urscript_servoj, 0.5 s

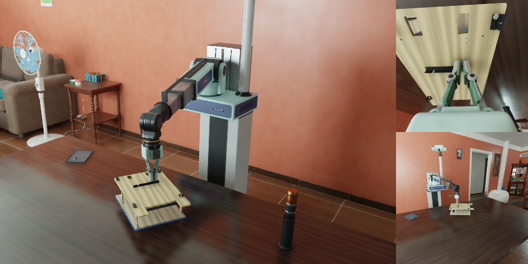R joints -14 82 107 107 3 -79 -47, 709 172 103, 5 6 -100, -87 49 -1, 5. Torso joints 690. Base. Camera 1731 1055 792, -78 -52 -35, -56 83 3
servoj([-0.2402, 1.4371, 0.107, 0.107, 0.0512, -1.3772, -0.8250])
rq_move(241)
set_torso([0.690])
set_base([0.000, 0.000, 0.0000])

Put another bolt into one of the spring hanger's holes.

servoj([-0.2426, 1.4393, 0.108, 0.108, 0.0464, -1.3851, -0.8215])
rq_move(242)
